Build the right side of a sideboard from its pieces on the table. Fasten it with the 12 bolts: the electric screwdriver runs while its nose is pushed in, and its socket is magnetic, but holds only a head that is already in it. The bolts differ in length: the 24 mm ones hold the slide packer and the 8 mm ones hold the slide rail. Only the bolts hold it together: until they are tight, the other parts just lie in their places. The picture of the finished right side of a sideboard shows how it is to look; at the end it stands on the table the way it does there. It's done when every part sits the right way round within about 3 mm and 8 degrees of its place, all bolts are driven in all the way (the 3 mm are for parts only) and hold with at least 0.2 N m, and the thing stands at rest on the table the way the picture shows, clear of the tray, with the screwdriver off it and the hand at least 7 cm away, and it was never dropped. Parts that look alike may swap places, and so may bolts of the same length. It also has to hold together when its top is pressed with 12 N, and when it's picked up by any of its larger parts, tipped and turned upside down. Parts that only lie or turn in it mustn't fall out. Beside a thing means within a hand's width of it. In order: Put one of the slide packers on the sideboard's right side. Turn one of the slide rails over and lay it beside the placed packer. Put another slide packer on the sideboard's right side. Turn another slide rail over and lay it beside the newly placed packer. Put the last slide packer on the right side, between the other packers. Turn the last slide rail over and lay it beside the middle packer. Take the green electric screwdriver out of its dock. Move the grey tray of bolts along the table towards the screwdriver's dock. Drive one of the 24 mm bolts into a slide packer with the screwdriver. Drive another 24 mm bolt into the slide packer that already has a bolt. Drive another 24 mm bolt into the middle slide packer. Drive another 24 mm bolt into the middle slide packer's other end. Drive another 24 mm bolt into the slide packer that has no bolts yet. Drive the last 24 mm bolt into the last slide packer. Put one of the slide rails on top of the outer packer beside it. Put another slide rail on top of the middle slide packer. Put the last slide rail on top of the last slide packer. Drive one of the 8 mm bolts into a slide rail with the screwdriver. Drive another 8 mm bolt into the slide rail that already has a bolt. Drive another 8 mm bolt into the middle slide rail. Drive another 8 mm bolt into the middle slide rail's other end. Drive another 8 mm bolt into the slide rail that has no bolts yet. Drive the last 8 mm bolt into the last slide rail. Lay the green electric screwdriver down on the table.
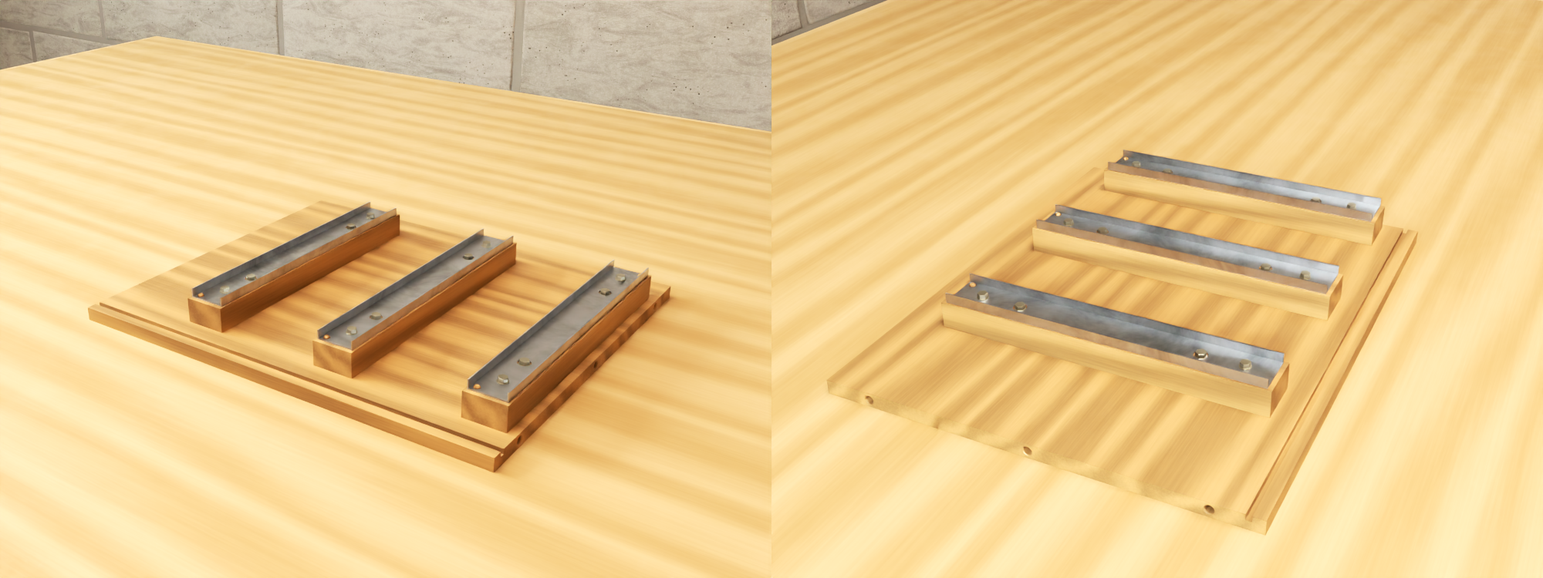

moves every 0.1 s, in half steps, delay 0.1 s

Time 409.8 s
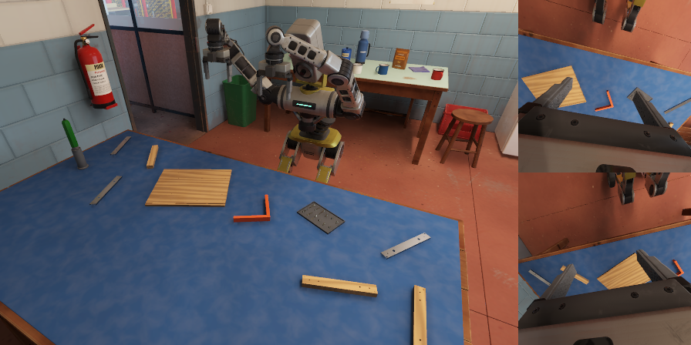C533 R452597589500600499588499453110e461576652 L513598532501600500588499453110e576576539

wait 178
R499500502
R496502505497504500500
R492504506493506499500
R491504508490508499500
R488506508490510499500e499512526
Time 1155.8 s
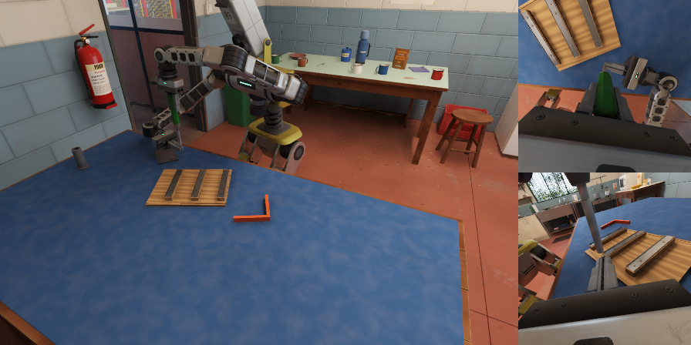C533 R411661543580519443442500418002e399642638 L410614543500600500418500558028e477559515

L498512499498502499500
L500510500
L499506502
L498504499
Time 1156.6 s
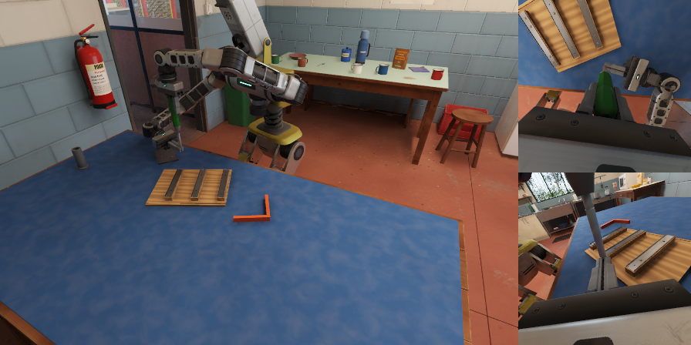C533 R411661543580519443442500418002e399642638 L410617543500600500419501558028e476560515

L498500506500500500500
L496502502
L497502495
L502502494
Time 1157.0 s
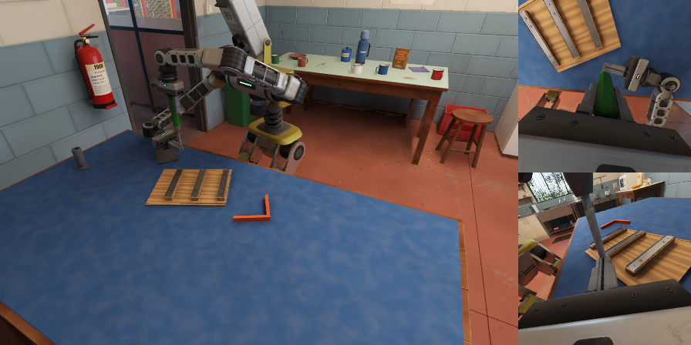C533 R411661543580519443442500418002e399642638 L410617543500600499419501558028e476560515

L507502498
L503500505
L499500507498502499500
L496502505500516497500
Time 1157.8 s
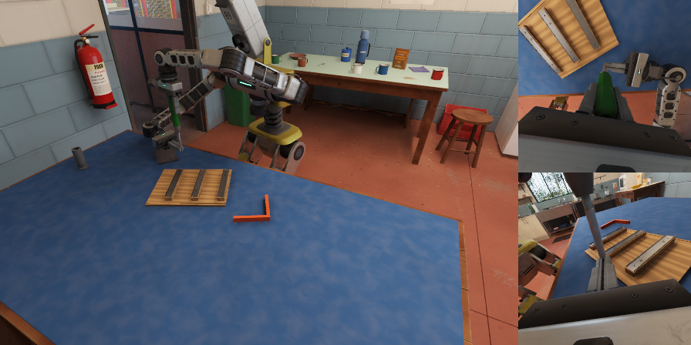C533 R411661543580519443442500418002e399642638 L410617543500600499431501572028e476561514

L500502500500538500500
L501502498500538500500
L501502498500538500500
L500502500500538500500
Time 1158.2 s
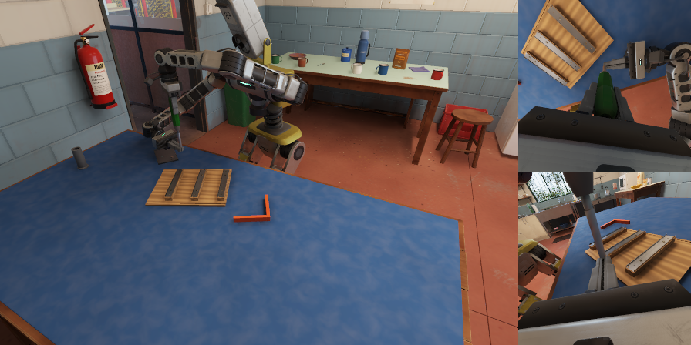C533 R411661543580519443442500418002e399642638 L410617543500600499454501589028e476563513

L500502500500538500500
L500502500500538500500
L501500498500538500500
L500500500500538500500
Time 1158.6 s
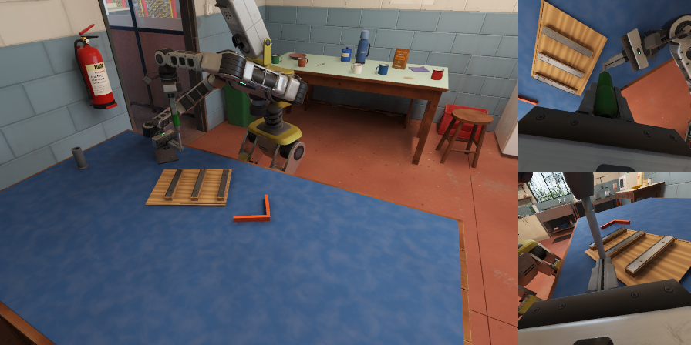C533 R411661543580519443442500418001e399642638 L410617543500600499481501598028e475564512

L500500500500538500500
L500500500500538500500
L500500500500536500500
L500500500500522500500
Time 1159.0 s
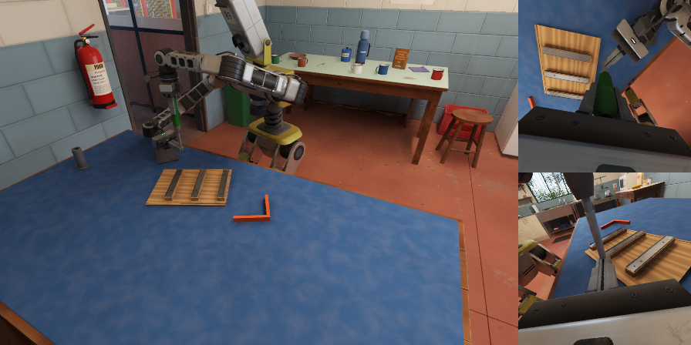C533 R411661543580519443442500418002e399642638 L410617543500600499510501599028e475565512

hold
hold
hold
hold
hold
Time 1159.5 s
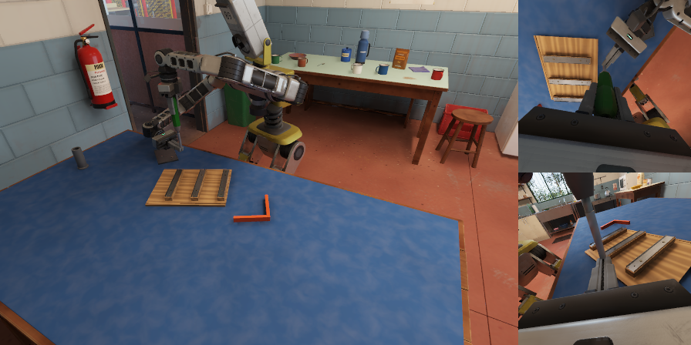C533 R411661543580518443442500418002e399642638 L410617543500600500520500598028e475566512

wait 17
R500500500500500500514
R500500500500500500510
hold
hold
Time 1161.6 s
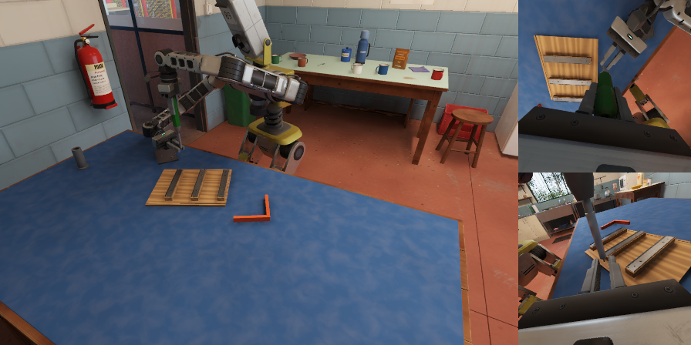C533 R411661543580518443442500418012e399642638 L410617543500600500520500598028e475566512

R497500503
R484496513
R471496522506506500500
R468502522520522498500
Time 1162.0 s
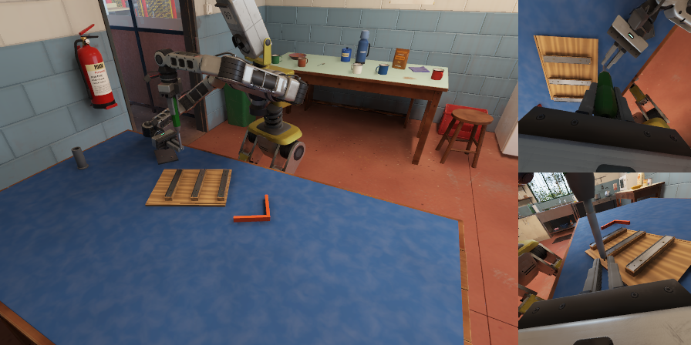C533 R409660544580518443442500418012e398641639 L410617543500600500520500598028e475566512

R473508519534536497500 L504500498
R480514514542544497500 L519506487
R484518513545546496500 L536514470e529492459
R485518511545548496500 L556524453
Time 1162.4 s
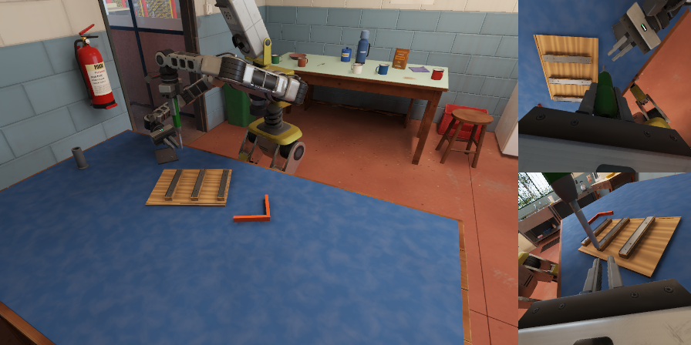C533 R403662548565532431425518437012e398634650 L412618542500600499520501598028e476566509

R486518514544548495500 L569530443
R486518514544546495500 L576534439
R484518515545546496500 L572530440
R486518517545548496500 L557524454
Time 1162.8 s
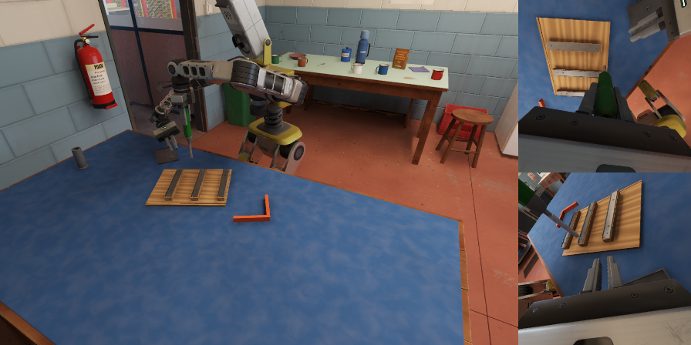C533 R400666551541555427410536476012e396623659 L426625530499600500520501598028e489566494

R487518521544548495500 L542516470
R487518521545548494500 L520506486
R485518521546548495500
R486518522545548496500
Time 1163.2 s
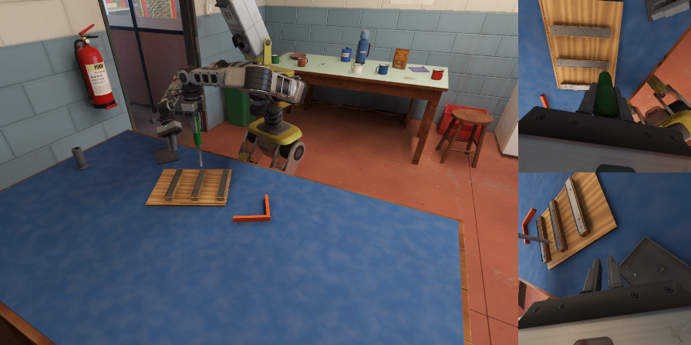C533 R397671555517579441412539527012e393617658 L435629523500600500520500598028e497567487

R489516522545548496500
R491516523545548496500 L500498500
R491514523545548496500
R491514526545548496500
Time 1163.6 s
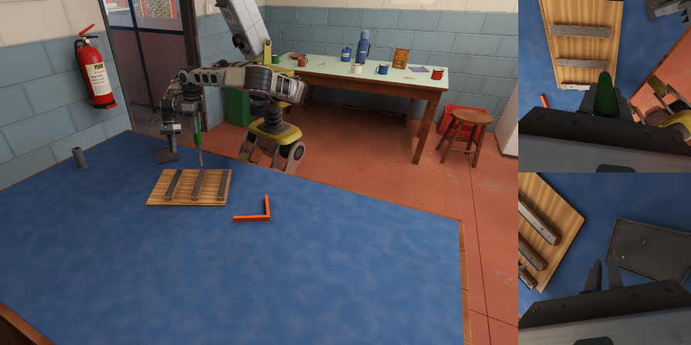C533 R395674560504593464427527563012e391620652 L435629523500600500520500598028e497567487

R493512523544544495500
R494508519535536496500
R498506514524524500500
R501504508513512500500
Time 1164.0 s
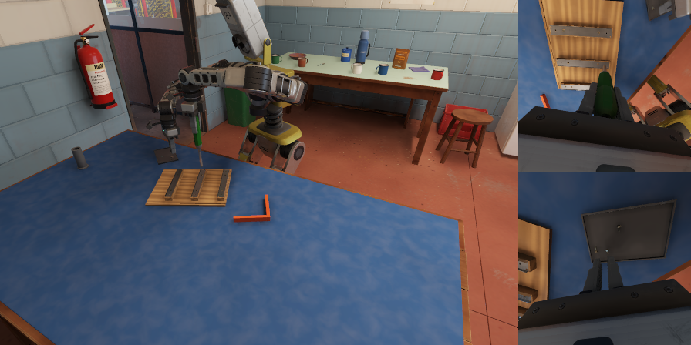C533 R393676565501600494452506588012e389624640 L435629523500600500520500598028e497567487

hold
hold
hold
hold
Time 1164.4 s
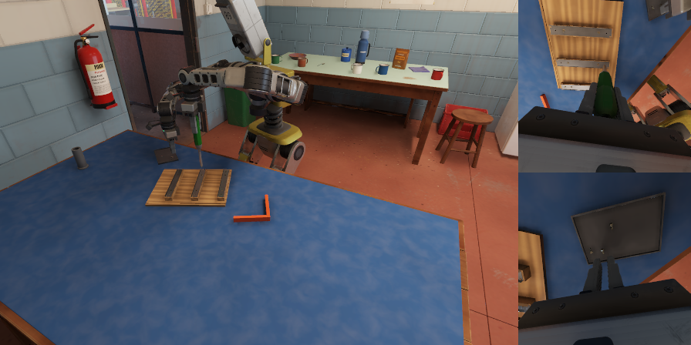C533 R393677566500600500457500590012e389625638 L435629523500600500520500598028e497568487

hold
hold
hold
hold
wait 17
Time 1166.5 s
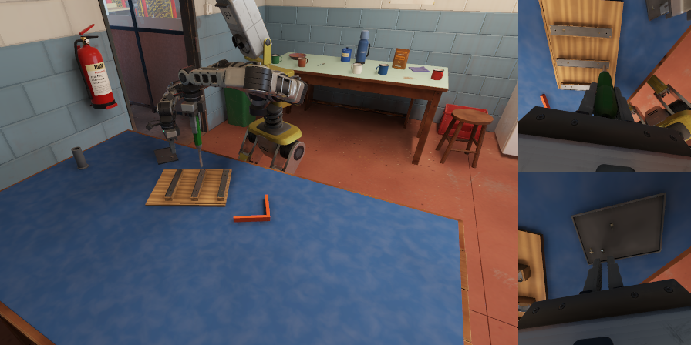C533 R393677566500600500457501590012e389625638 L435629523500600500520500598028e497568487

hold
hold
hold
hold
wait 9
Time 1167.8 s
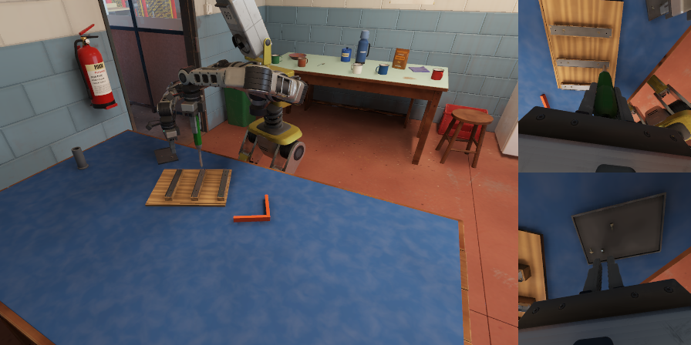C533 R393677566500600500457501590012e389625638 L435629523500600500520500598028e497568487

hold
hold
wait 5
L500500500
R497510497500502500500 L500508500
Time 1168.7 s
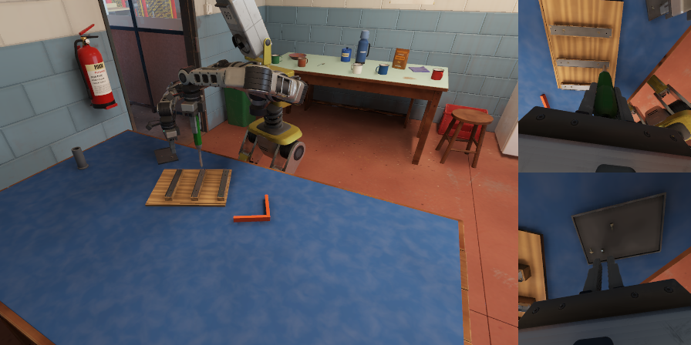C533 R393677566500600500457501590012e389625638 L435629523500600500520500598028e497568487

R495520496 L500516503
R498522499 L502520501
R502520501500502500500 L502518501
R502516501 L500512500
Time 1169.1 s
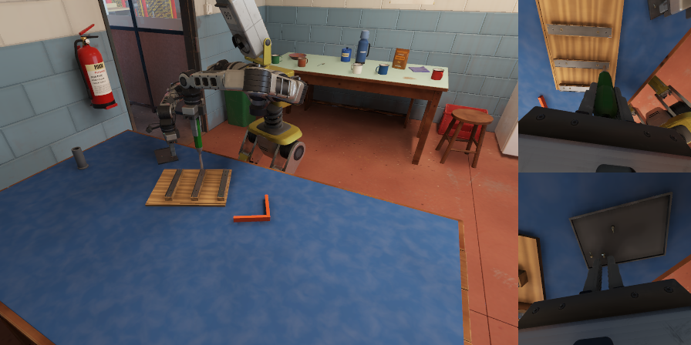C533 R393681565500600500458500591012e389626637 L435633523500600500520500598028e497569487

R502512501 L500508500
R502506501 L500504500
R504502501500500500495 L500502500
L502500501
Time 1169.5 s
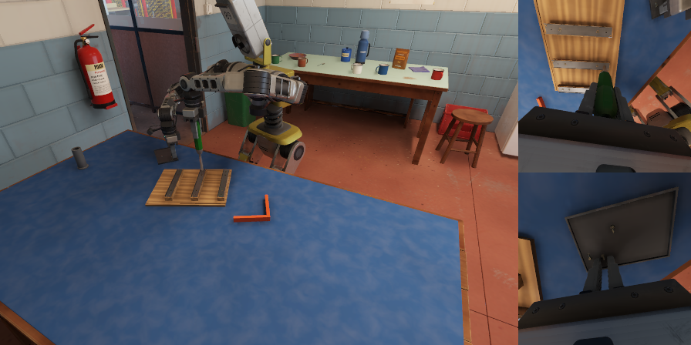C533 R393683565500600500458501591012e390627638 L435635523500600500520500598028e496570486

L503500503
R497500500 L499500502
R496500499 L494500500
R494500498 L497498497
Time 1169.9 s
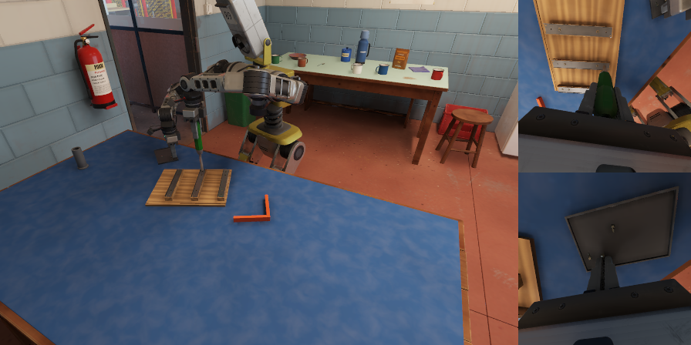C533 R393683565500600500458500591003e390627638 L435635523500600499520501598028e496570487

R494502498 L502498494
R497502497 L504498498e506492500
R498502499500500500495 L505498504
L499498504
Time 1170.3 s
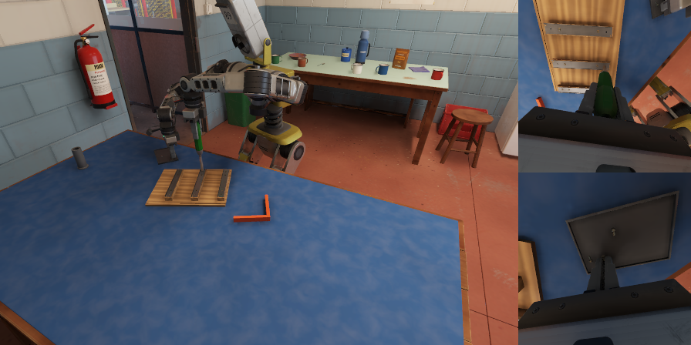C533 R392683565500600500458500591003e390627637 L436635523500600500520500598028e497570486

R500502500 L493500502
L495500496
L502500494
L503500497
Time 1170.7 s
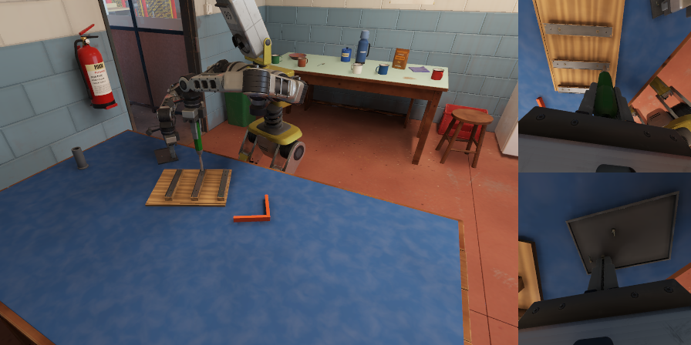C533 R392683565500600500458501591002e390627637 L435635523500600500520500598028e496570486

L500502500
L499502502
L499502502
hold
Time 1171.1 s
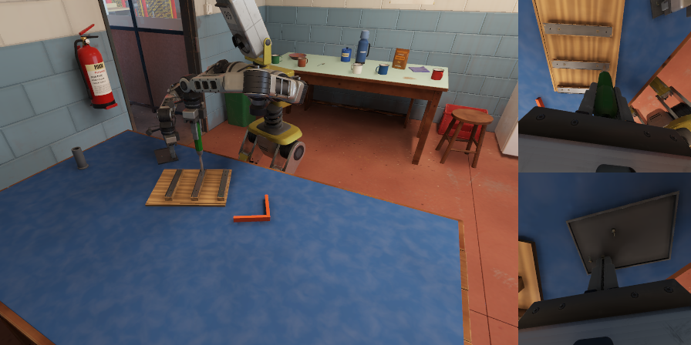C533 R392683565500600500458500591002e390627637 L435636523500600500520500598028e496570486

hold
hold
hold
hold
hold
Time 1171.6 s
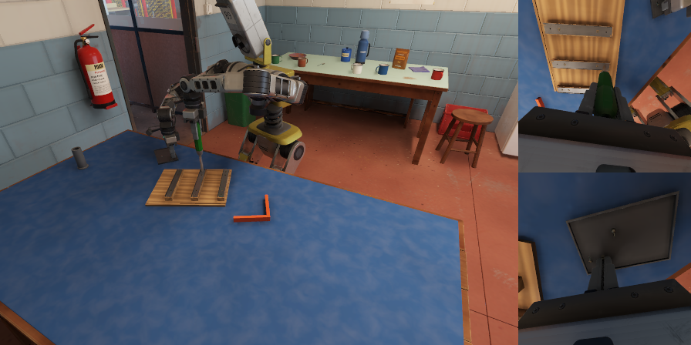C533 R392683565500600500458500591002e390627637 L435636523500600500520500598028e496570486

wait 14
R500494500 L500502500
R500476500 L500506500
R501458496494494500500 L500508500
R506454487480478502500 L500510500
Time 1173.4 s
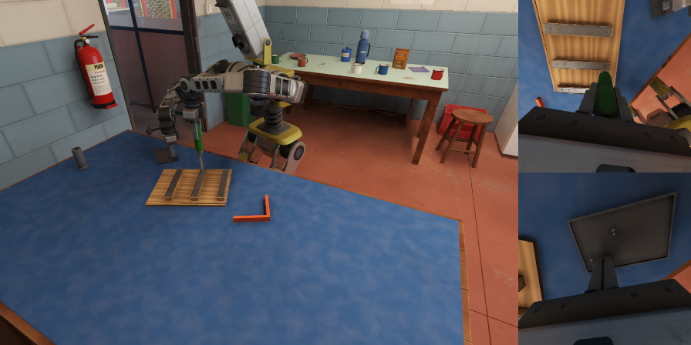C533 R392681565500600500458501591002e389627637 L435636523500600500520500598028e496570486

R510462479466464503500 L500512500
R512476474458456503500 L500512500
R512488471455454504500 L500512500
R515490470455454504500
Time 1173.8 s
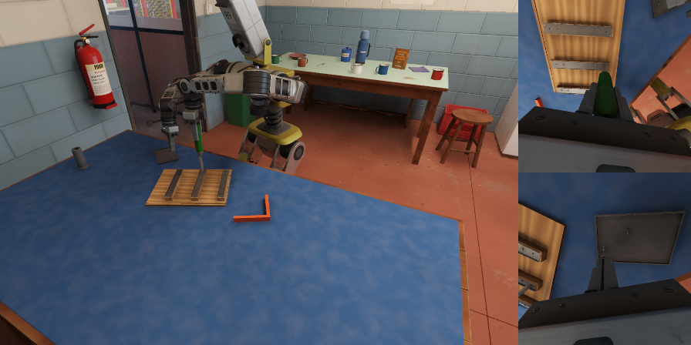C533 R394673561501597477438518576002e390623645 L435637523500600500520500598028e496570486

R516488472455452504500
R516488472455452504500
R518486473453452502500
R519486474453452502500
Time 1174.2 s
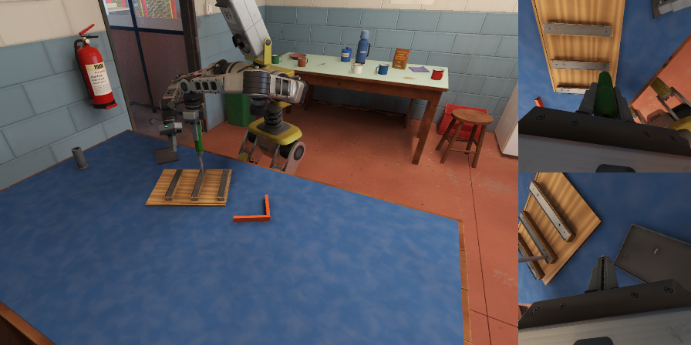C533 R398670555512584448416536540002e393620655 L435637523500600499520500598028e496570486

R518486476454452505500
R519486477452452507500 L500510500
R521486478454452505500
R520484480454452505500 L500510500
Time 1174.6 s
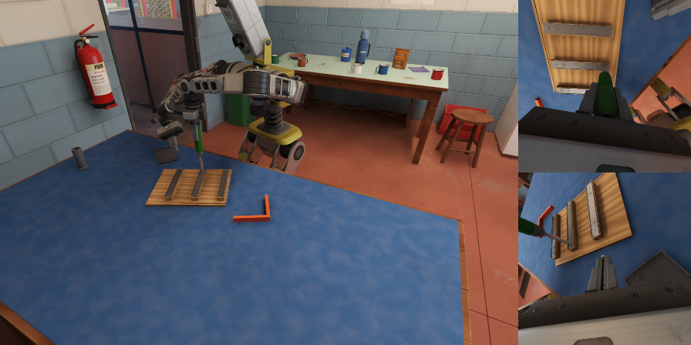C533 R402667550532563429408540494002e395621659 L435637523500600499520500598028e496571486

R521484481454450505500 L500512500
R523486483454450505500
R521486484454452505500
R520486486454452505500
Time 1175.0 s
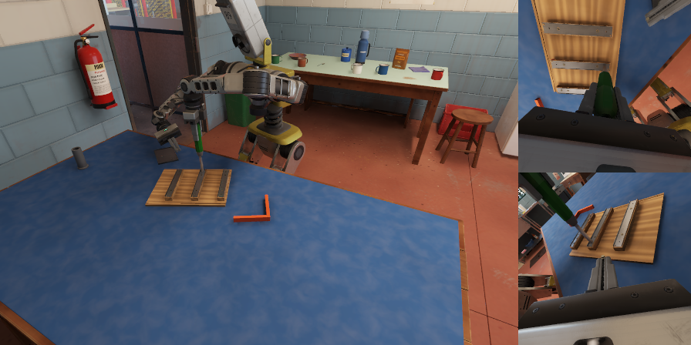C533 R407664545560536429420524445002e398635650 L435637523500600499520501598028e496571486

R519488487459456505500
R516490490468466504500
R510494495479476503500
R503498497
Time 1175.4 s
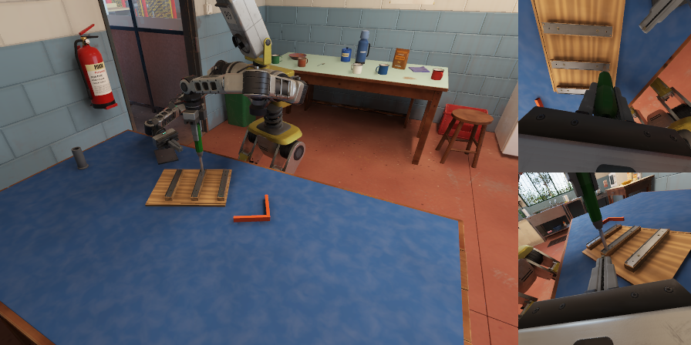C533 R411661543578519441440502420002e399642639 L435637523500600499520501598028e496571486

R501500498497498500500
hold
L500512500
hold
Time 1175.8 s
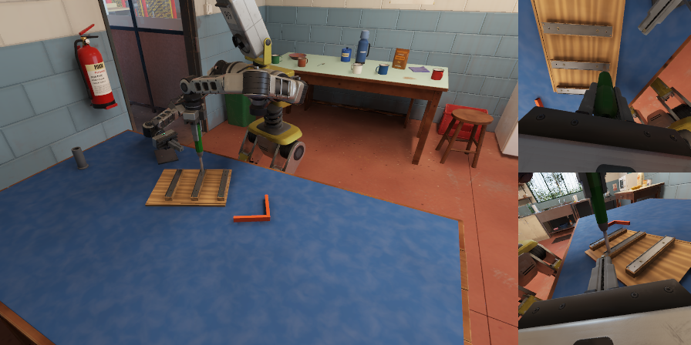C533 R411661543580518443442499419002e399642638 L435637523500600499520501598028e496571486

hold
hold
hold
hold
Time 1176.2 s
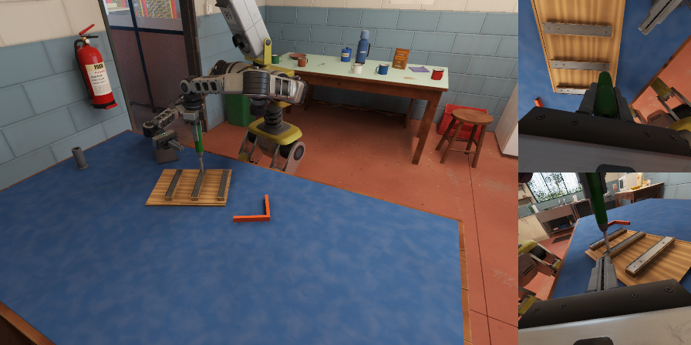C533 R411661543580518443442500419002e399642638 L435638523500600499520501598028e496571486

hold
hold
hold
hold
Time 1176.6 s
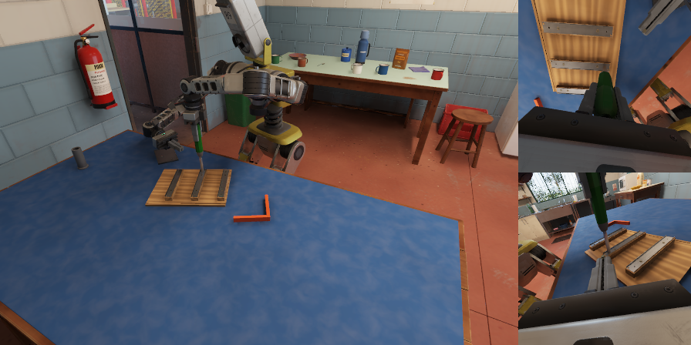C533 R411661543580518443442500419002e399642638 L435638523500600499519501598028e496571486

hold
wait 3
L500506500500498500500
L500496500500494500500
L503488500500492500500
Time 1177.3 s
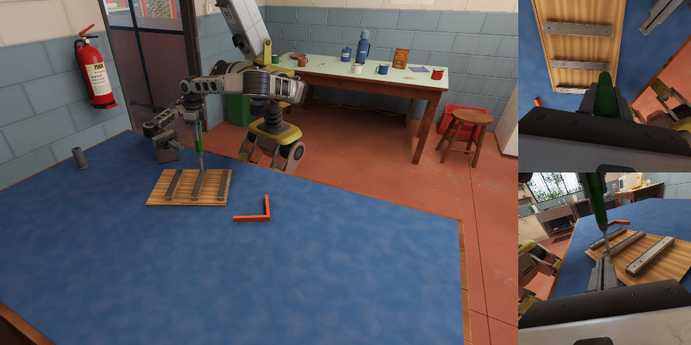C533 R411661543580518443442500419002e399642638 L435637523500600499518501598028e496571486

L503486500500494500500
R500500500 L500486500
L500488500
hold
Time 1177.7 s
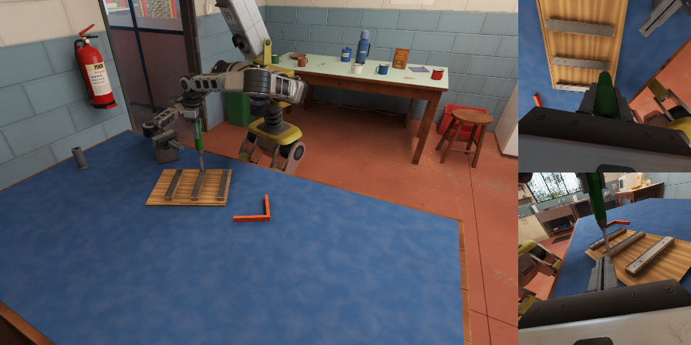C533 R411661543580518443442500419002e399642638 L436635523500600499515501599028e496569486

hold
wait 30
L500496500
L500480500
L500456500
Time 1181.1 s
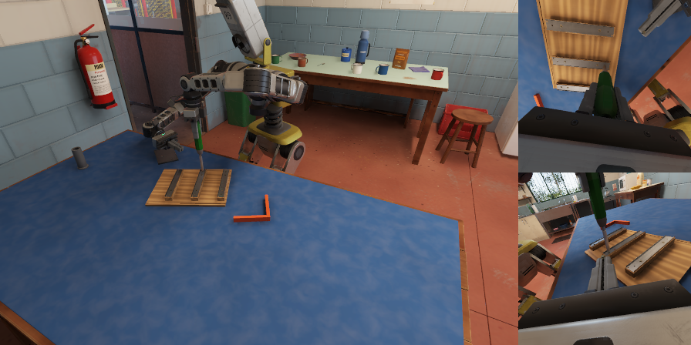C533 R411661543580518443442500419002e399642638 L436634523500600499515501599028e496569486

L499432502
L495416506
L476422522500502500500
L455438538
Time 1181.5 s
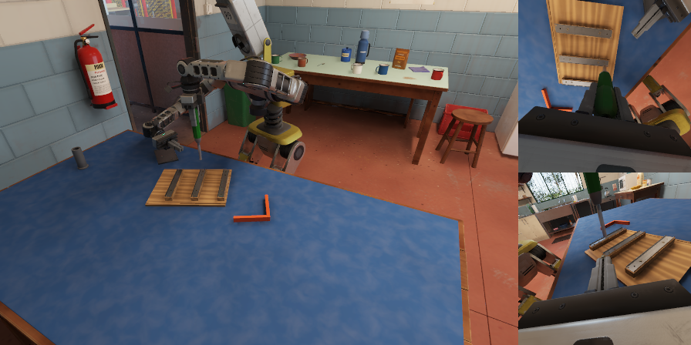C533 R411661543580518443442500419002e399642638 L435619524500600499515501599028e498564488

L437464552500504500500
L428484557
L425494557500504500500
L429498555499504502500
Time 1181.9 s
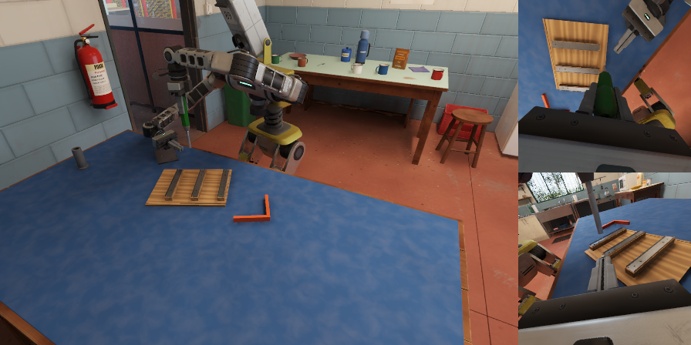C533 R411661543580518443442500419002e399642638 L420612535501600500517500598028e486561500

L448506542499504502500
L468512525
L485508508
L496502502
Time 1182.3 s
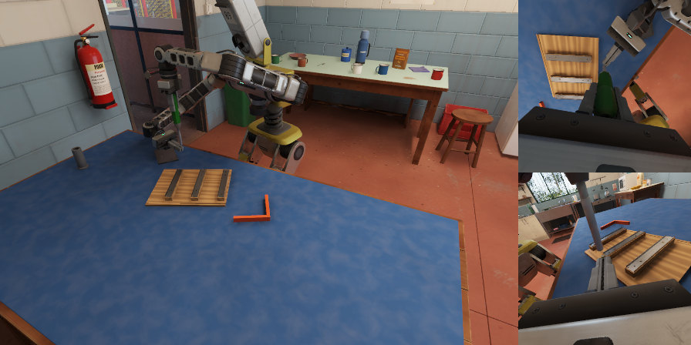C533 R411661543580518443442500419002e399642638 L410614543501600499520501598028e475564512

hold
hold
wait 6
L500502500
L500508500502500501500
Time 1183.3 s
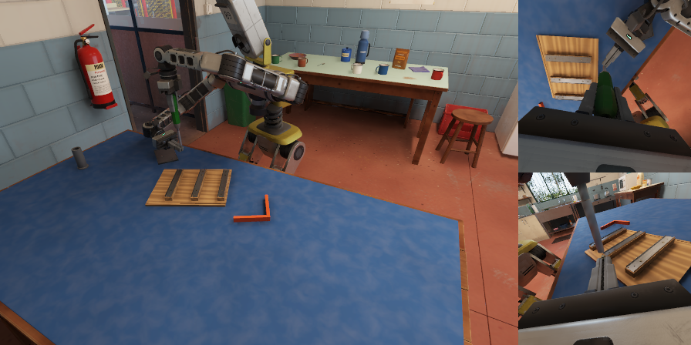C533 R411661543580518443442500419002e399642638 L410614543500600499520501598028e475565513

L500512500
L501510498
L500506497
R500498500 L498502496
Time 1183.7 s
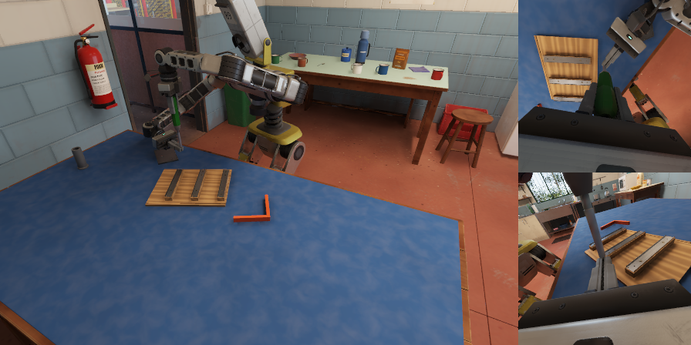C533 R411661543580519443442500419002e399642638 L410617543500600500520500598028e475566511

L500500497
L506500500
L505500504
L499500507
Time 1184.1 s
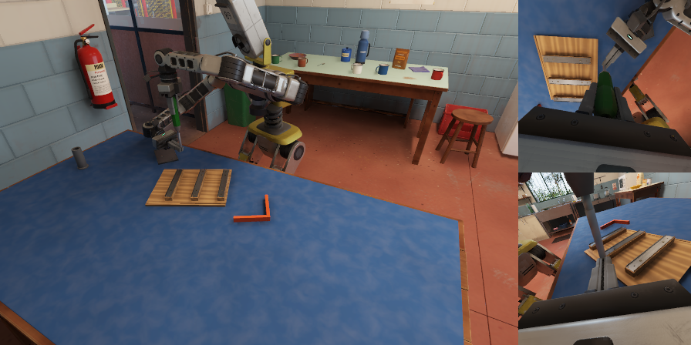C533 R411661543580519443442500419002e399642638 L411617543500600500520500598028e475566511

L495502503
L494502498
L500500494
L505500497e505492497
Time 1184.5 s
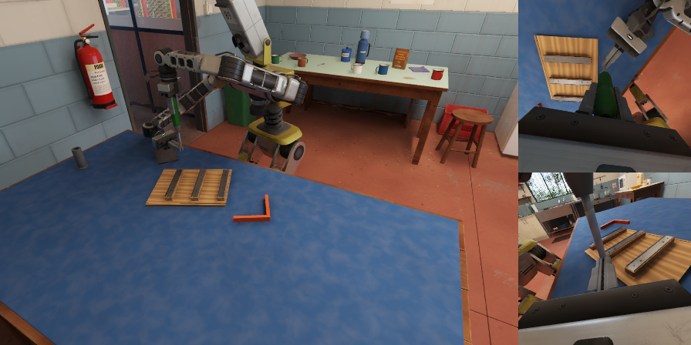C533 R411661543580519443442500419002e399642638 L410617543501600500520500598028e475566512

L506500502
L502500507
L498502506498492499500
L497502500501476498500
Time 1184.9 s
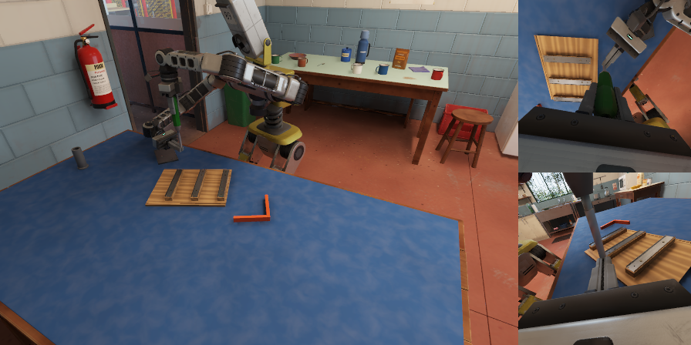C533 R411661543580519443442500419002e399642638 L411617544500600499519501598028e475565513

L500502497503466500500
L500502497500462500500
L500502500500462500500
L500502500500462500500
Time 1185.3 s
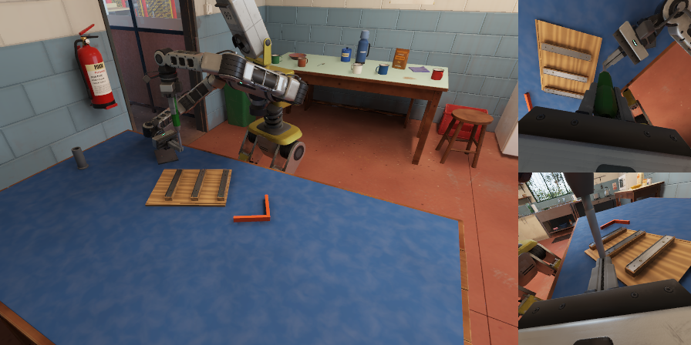C533 R411661543580519443442500419002e399642638 L410617543500600500497500600028e475564513

L501502498500462500500
L500502500500464500500
L500500500500464500500
L500500500500462500500
